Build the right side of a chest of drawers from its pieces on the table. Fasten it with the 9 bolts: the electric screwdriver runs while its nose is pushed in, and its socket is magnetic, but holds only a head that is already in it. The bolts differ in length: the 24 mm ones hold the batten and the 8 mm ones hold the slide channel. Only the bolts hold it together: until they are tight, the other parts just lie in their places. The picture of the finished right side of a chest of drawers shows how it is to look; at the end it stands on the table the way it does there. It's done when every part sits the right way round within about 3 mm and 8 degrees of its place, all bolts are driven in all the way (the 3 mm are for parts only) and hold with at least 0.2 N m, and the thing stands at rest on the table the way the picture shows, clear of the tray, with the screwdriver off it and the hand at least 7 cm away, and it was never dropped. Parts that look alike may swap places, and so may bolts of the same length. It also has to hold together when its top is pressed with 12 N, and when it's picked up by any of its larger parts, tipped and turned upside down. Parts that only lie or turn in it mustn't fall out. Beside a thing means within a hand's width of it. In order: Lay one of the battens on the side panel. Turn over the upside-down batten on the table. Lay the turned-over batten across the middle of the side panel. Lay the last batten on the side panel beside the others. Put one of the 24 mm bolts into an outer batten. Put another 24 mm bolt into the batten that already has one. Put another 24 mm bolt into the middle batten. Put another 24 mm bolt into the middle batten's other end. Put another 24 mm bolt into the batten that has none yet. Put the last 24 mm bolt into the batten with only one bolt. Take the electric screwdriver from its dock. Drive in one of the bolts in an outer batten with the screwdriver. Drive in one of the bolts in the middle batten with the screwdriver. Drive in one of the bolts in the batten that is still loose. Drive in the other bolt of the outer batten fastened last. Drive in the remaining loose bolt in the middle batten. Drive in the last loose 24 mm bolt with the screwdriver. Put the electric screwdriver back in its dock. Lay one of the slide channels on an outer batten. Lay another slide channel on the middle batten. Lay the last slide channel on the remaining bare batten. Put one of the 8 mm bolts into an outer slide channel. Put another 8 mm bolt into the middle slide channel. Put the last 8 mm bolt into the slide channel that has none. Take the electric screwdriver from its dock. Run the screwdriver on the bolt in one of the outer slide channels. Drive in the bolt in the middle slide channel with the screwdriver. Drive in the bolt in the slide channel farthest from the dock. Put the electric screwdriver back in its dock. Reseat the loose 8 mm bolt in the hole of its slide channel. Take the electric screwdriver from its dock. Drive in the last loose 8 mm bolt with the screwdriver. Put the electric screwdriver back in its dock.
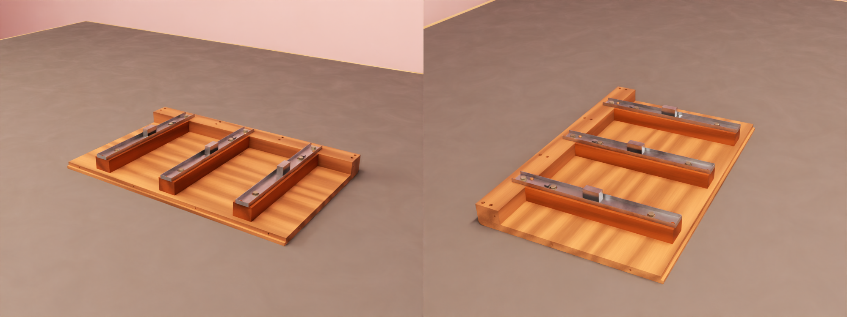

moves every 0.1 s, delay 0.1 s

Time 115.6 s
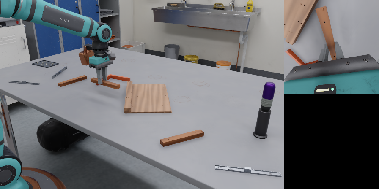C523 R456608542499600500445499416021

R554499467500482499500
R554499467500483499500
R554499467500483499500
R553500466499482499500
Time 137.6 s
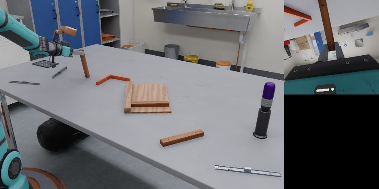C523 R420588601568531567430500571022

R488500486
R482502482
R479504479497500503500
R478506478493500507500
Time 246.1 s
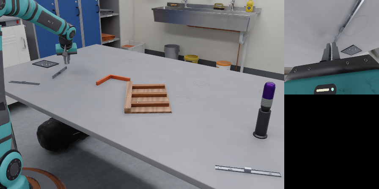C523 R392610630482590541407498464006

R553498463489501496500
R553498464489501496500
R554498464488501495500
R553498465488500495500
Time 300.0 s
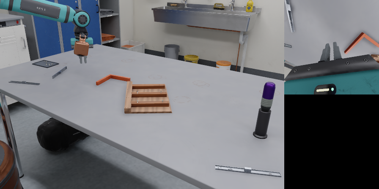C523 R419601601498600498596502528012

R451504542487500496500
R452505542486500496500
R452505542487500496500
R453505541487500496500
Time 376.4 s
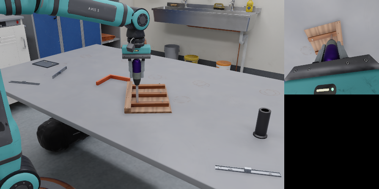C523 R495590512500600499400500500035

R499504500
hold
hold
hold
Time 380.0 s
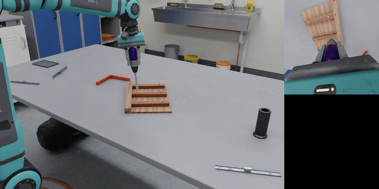C523 R492583535507600498400507499035

R504499511
R501501503
R499502500500500500500
R499503499
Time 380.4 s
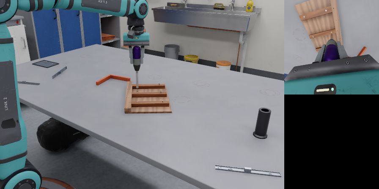C523 R494583539500600499400500499035

R499503499
hold
hold
hold
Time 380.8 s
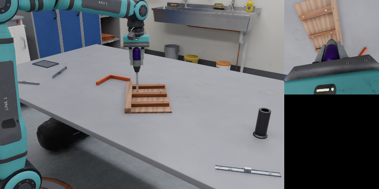C523 R494585539500600499400500499035

hold
hold
hold
hold
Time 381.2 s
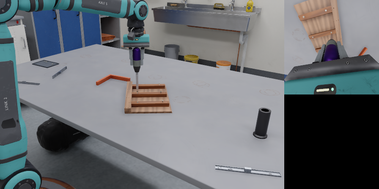C523 R494585539500600499400500499035

hold
hold
hold
hold
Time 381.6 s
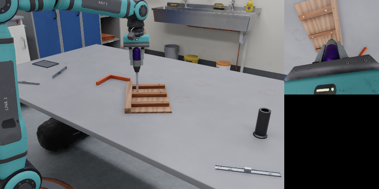C523 R494585539500600499400500499035

hold
hold
hold
hold
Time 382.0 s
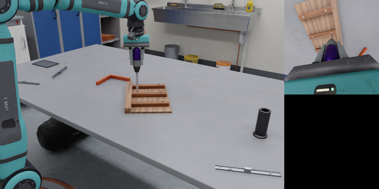C523 R494585539500600499400500499035

hold
hold
hold
R500498498
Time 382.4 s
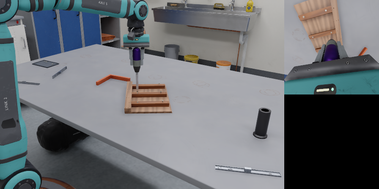C523 R494585539500600499400500499035

R500498496
R499499494
R499499493
R499501494
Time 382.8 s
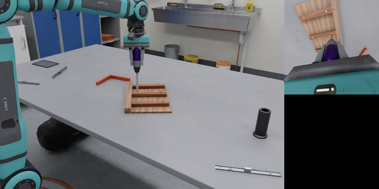C523 R494585538500600499400500499035

R500501496
R500502498
R500501499
R500500499
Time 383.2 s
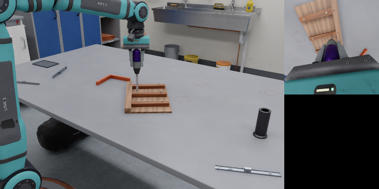C523 R494586537500600499400500499035

R500500499
hold
R499501499
hold
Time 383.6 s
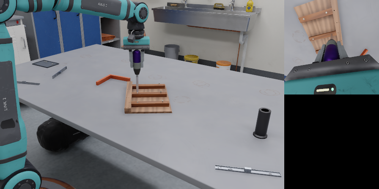C523 R494587537500600499400500499035

R499500499
R500498499
hold
hold
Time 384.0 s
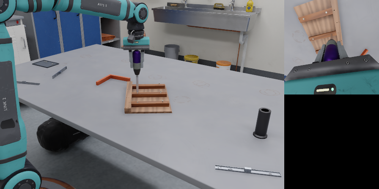C523 R494587537500600499400500499035

hold
hold
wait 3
R499501500500500501500
R500504500
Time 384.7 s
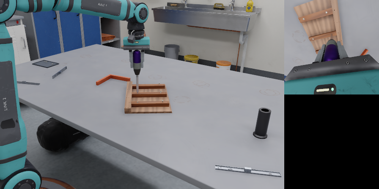C523 R494587537500600499400500499035

R500508500
hold
hold
hold
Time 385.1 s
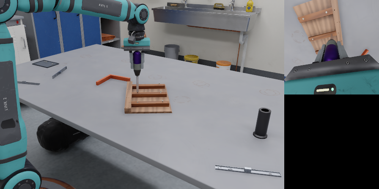C523 R495588537500600499400500499035

hold
hold
hold
R499504499
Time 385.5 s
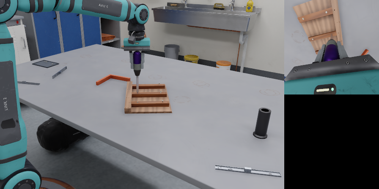C523 R495588537500600499400500499035

R499505499
hold
hold
hold
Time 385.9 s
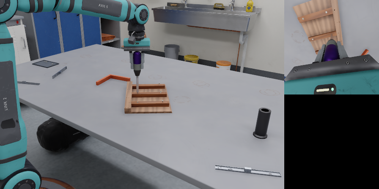C523 R495588537500600499400500499035

hold
hold
hold
R499505500
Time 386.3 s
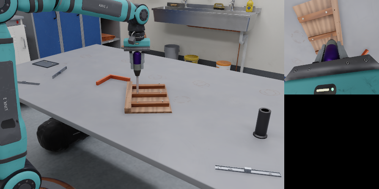C523 R495589537500600499400500499035

hold
hold
hold
hold
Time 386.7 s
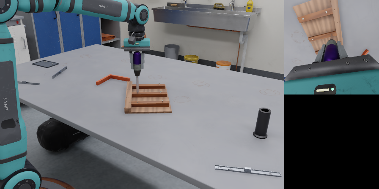C523 R495589537500600499400500499035

hold
R499505499
hold
hold
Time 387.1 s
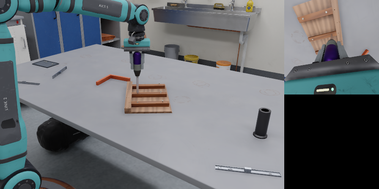C523 R495589537500600498400500499035

hold
hold
hold
hold
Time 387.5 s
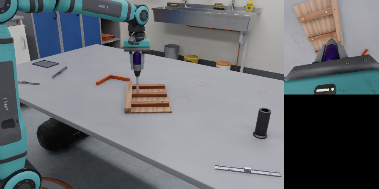C523 R495589537500600499400500499035

hold
R499505499
hold
hold
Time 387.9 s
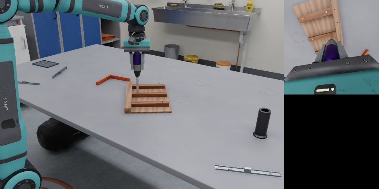C523 R495589537500600499400500499035

hold
hold
hold
hold
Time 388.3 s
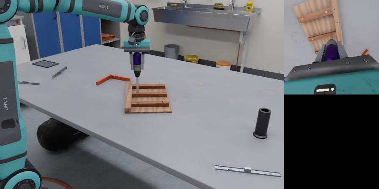C523 R495589537500600499400500499035

R499505500
hold
hold
hold
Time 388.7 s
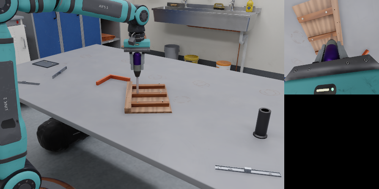C523 R495590537500600499400500499035

hold
hold
R499505499
hold
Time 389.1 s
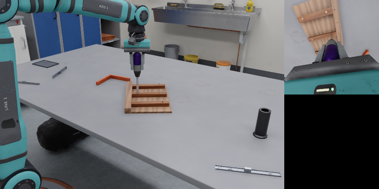C523 R495590537500600498400500499035

hold
hold
hold
hold
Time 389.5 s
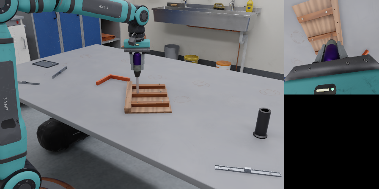C523 R495590537500600499400500499035

hold
hold
R499505499
hold
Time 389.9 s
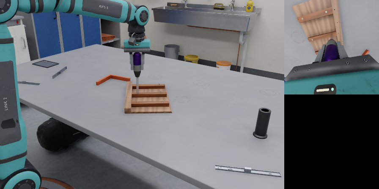C523 R495590537500600499400500499035

hold
R499504499
R499500499
R498497499500500499500
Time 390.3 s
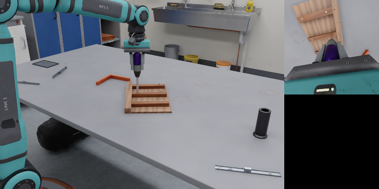C523 R495590537500600499400500499035

R495497499500500497500
R491498498501500493500
R487500498501500490500
R485500498500500488500
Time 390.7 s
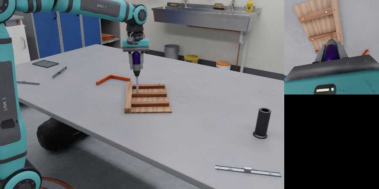C523 R494589537502600499400502499035

R484501499500500487500
R484501499500500488500
R484502499500500488500
R485503499500500488500
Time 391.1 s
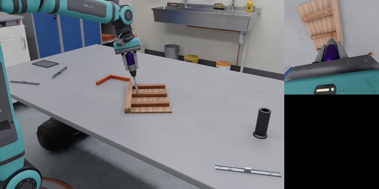C523 R489589537518598499402518499035

R486503499500500489500
R487502499500500490500
R491500499500500493500
R494497499
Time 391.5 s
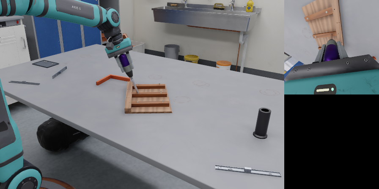C523 R484590537534594499406534499035

R498493498
R500490499
R501484502500500501500
R503481509500500504500
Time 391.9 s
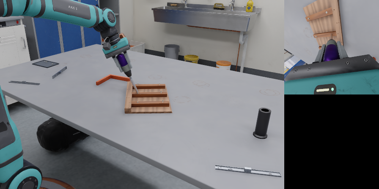C523 R483589537538592499408538499035

R509482523500500509500
R515487537500500516500
R522491551500500521500
R525493555500500523500
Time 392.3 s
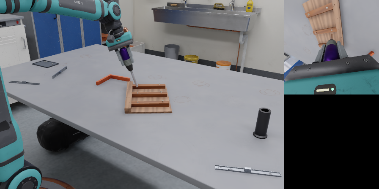C523 R485584541532595499405532499035

R523496549500500521500
R518498538500500517500
R510497523500500510500
R504497511500500505500
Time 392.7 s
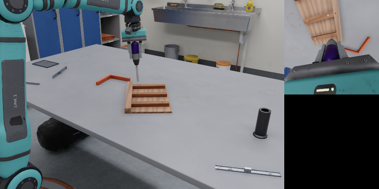C523 R493583559507600499400507499035

R500499503
R499502500
R499504499
R499503499
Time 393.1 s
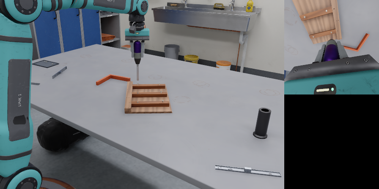C523 R495583564500600499400500499035

hold
hold
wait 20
R500498497501500500500
R500499495
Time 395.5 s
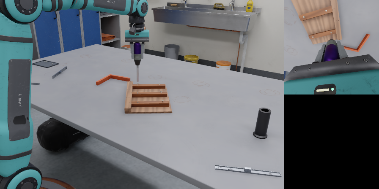C523 R495585564500600499400500499035

R500499493
R499500493
R499500495
R499501496
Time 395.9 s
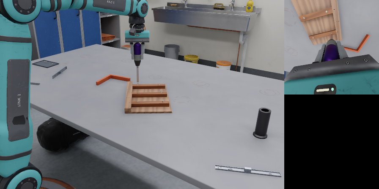C523 R495585562500600499400500499035

R500501498
R500501499
R500501499
R499501499
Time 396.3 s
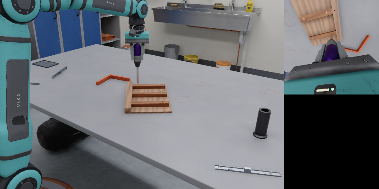C523 R495586562500600499400500499035

R499500499
R499498499
hold
R500498499
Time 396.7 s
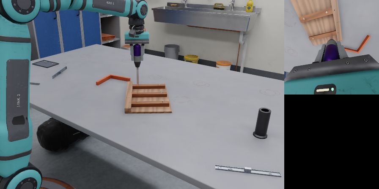C523 R494586562500600499400500499035

hold
hold
hold
hold
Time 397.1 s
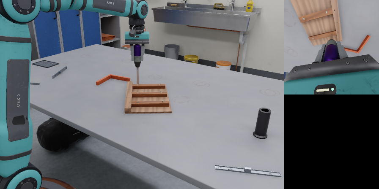C523 R495586562500600499400500499035

R499499499
R499502499
R499504500
R500506500
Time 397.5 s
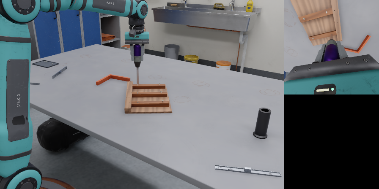C523 R494587562500600499400500499035

R500505500
R500504499501500500500
hold
R500503499
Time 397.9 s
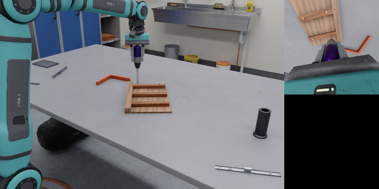C523 R495588562500600500400500498035

R500503499500501500500
R500503499
R500503499
hold
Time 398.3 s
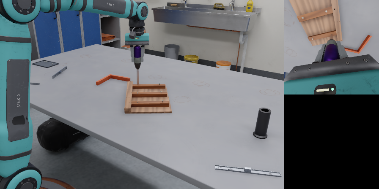C523 R495588562501600501400501499035

R499503499
R500504500
R500505499
hold
